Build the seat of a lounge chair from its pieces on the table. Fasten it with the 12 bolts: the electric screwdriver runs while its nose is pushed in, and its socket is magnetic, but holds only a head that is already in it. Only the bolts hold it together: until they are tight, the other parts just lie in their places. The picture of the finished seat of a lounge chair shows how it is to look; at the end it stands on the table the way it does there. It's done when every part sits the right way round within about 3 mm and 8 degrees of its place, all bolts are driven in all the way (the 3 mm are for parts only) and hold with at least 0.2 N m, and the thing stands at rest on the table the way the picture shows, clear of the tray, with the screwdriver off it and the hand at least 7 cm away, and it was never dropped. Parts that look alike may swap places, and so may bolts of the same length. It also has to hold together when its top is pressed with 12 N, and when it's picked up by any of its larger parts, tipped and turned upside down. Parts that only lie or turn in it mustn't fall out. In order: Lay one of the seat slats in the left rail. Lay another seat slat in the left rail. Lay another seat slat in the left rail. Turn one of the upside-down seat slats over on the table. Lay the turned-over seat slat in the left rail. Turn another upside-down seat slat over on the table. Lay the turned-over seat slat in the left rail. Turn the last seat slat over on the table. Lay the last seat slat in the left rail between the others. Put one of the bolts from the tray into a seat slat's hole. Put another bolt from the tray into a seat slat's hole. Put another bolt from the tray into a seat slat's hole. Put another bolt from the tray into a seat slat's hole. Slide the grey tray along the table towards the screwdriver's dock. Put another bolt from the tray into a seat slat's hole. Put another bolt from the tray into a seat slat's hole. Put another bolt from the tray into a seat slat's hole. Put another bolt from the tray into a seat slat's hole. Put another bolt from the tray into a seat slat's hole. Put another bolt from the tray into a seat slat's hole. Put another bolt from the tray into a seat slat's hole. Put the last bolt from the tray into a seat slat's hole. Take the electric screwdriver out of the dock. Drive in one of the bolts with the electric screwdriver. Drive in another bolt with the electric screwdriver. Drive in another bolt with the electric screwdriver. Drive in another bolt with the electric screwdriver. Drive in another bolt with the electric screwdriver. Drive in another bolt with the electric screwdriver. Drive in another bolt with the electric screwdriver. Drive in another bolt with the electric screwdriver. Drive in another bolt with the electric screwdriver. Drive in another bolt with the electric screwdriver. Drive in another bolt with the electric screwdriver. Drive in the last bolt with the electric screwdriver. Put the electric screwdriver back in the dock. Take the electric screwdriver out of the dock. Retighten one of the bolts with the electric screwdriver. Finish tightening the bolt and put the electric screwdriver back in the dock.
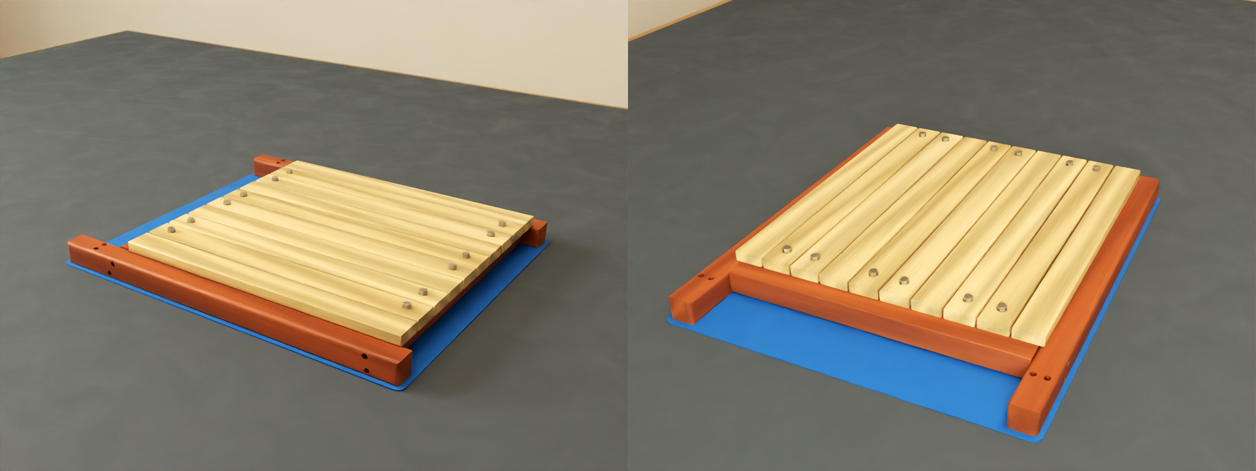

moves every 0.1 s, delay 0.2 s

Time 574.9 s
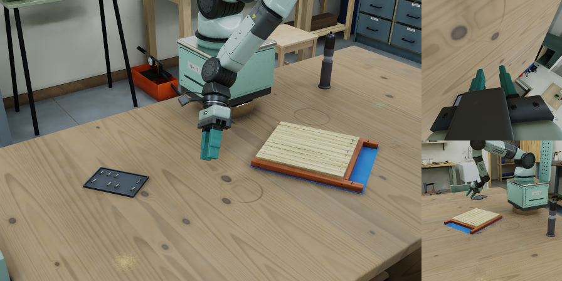C530 R492671527486572432549446432032e550564569

R455503500495491517500
R455505501495491517500
R455507503495491518500
R457507504495492518500
R461508504496493518500
